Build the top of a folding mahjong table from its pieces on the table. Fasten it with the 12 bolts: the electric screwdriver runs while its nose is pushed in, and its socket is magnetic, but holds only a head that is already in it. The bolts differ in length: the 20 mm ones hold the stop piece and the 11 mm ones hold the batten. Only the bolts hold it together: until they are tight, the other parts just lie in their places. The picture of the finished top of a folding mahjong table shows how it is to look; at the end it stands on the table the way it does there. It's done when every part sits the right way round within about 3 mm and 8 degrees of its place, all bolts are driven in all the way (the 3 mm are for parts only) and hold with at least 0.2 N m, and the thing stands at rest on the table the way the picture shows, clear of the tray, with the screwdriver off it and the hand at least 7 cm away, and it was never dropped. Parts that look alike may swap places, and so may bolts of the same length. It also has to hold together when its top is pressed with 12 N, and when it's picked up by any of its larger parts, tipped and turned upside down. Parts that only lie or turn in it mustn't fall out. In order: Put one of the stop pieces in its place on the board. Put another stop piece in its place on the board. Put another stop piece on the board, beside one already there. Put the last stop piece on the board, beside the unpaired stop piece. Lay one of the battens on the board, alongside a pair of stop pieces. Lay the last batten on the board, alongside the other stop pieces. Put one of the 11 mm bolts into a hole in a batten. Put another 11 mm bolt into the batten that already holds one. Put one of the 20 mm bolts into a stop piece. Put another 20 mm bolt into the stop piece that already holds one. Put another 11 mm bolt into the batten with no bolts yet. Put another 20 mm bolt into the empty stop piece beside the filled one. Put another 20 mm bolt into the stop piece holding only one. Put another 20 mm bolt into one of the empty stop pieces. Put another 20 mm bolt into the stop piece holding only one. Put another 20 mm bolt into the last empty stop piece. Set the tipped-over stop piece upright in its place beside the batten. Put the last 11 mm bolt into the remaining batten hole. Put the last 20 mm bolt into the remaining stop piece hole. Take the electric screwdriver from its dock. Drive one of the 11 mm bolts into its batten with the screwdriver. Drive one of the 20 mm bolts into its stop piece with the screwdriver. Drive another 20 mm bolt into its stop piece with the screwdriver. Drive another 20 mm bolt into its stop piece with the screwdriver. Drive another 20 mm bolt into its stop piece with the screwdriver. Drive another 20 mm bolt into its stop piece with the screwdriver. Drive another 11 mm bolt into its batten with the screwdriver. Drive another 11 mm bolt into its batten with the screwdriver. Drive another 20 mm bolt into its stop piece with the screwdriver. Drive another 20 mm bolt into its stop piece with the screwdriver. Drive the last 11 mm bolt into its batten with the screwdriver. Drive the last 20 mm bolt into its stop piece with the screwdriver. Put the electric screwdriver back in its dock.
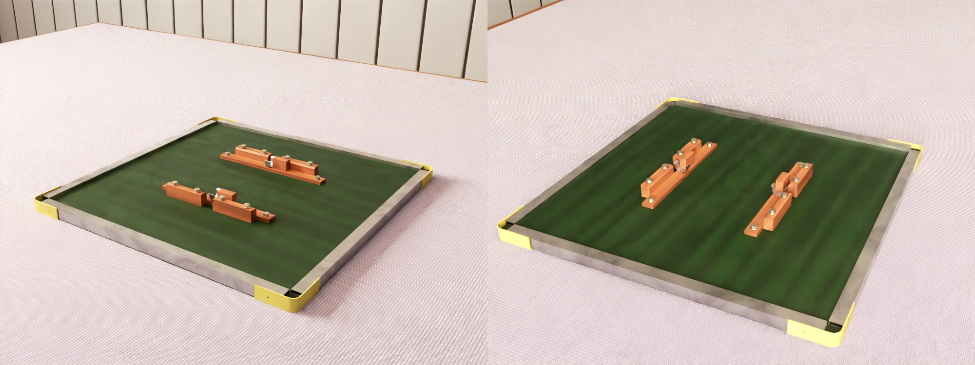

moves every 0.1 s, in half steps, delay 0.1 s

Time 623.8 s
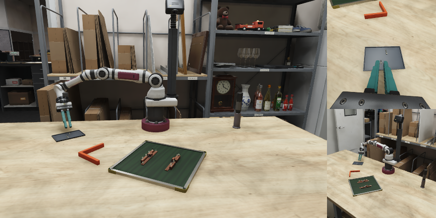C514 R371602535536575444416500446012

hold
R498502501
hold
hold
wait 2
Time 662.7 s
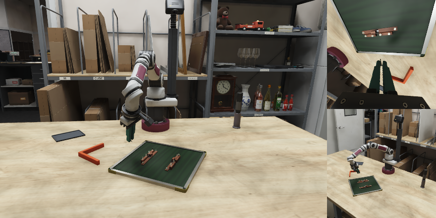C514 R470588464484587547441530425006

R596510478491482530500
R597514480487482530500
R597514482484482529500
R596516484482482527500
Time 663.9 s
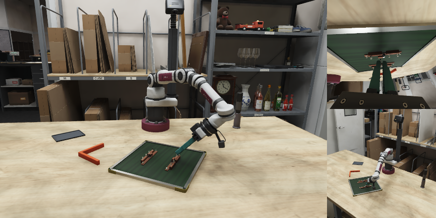C514 R518599456431571512462479410006

R500500500
hold
hold
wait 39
R498504501
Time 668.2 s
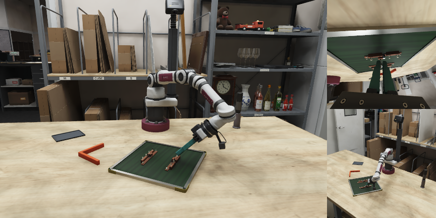C514 R518599456431571512462478410006

R496506501
R498508501
R500508500
R500508500
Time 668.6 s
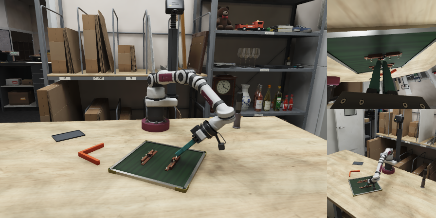C514 R517600456431571512462478410006

R500506500
R500504500
R500504500
R500504500
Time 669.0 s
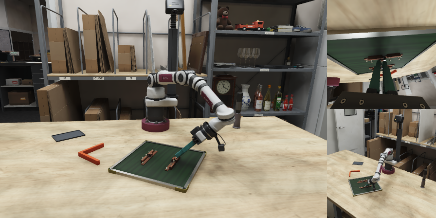C514 R517602456431571512462478410006

R500504500
hold
R500502500
hold
hold
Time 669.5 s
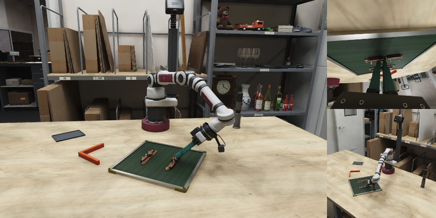C514 R517602456431571512462478410006

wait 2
R500502500
R500506500
R500508500
R500508500
hold
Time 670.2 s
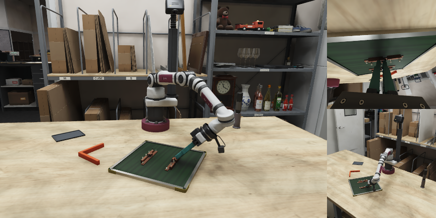C514 R517603456431571512462478410006

hold
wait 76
R500500500500500500514
R500500500500500500505
hold
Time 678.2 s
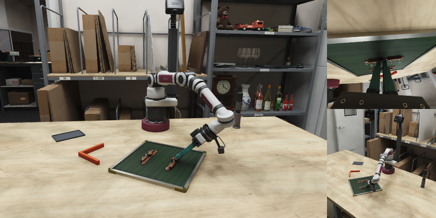C514 R517604456431571512462478410006

hold
R500492500
R500474500
R502452499
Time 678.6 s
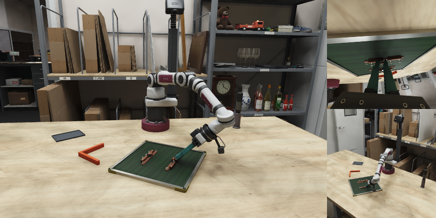C514 R517603456431571512462478410011

R503430501499498498500
R508414506496496495500
R517404513496494493500
R529400522497490492500
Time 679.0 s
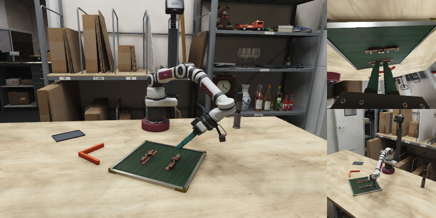C514 R518590456432573510463477410011

R537400528497486492500
R544406531497484492500
R551412538497482492500
R556418542499478492500
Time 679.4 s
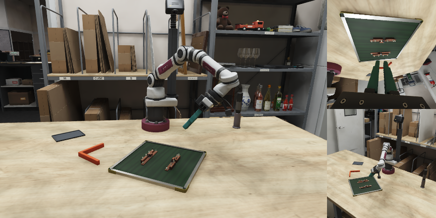C514 R525570461436577501470477407011

R561424549499476490500
R564428552501474489504
R565434556501474489500
R569438559501472489514
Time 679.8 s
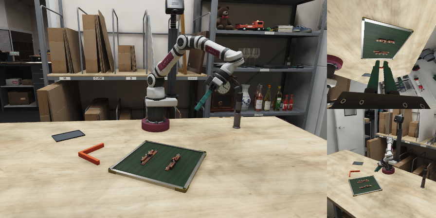C514 R538554471443581489485476404011

R570444565501470489500
R572448569502468489514
R572454571502466489500
R571458573502466489515
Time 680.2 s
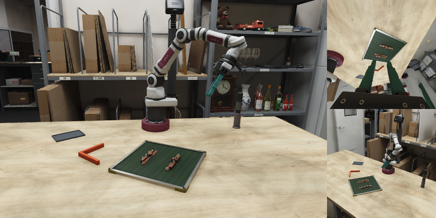C514 R552542484453585477504477403038

R572462577502466489500
R573466579505466490512
R574470581506464492500
R572476583506464492507
